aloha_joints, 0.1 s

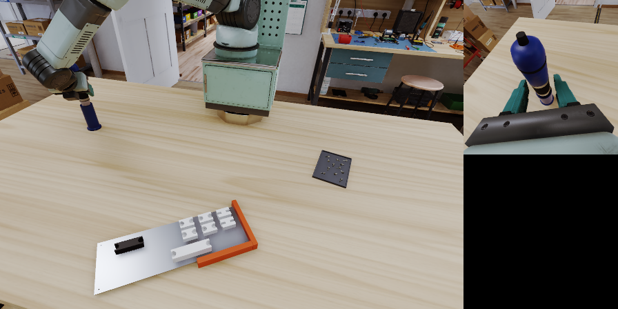R joints 21 68 -34 81 -21 57 -56, 267 -493 901, -69 -39 -61, -49 87 0, 50. Camera 897 160 1247, -77 -16 -61, -23 97 3
[0.373, 1.193, -0.593, 1.413, -0.367, 0.992, -0.980, 0.53]

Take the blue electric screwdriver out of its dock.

[0.374, 1.194, -0.593, 1.418, -0.368, 0.986, -0.978, 0.53]
